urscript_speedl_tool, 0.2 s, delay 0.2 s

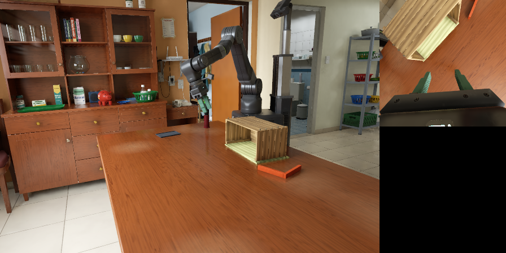R 81 210 1265, 35 94 -2, -37 11 -92, 60. Base. Camera 1210, -1 23 97, 100 3 0

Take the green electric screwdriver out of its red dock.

speedl(in_tool([-0.180, -0.127, -0.060, -0.13, -0.06, 0.59]), a=5)
rq_move(116)
set_base([0.000, 0.000, 0.00])
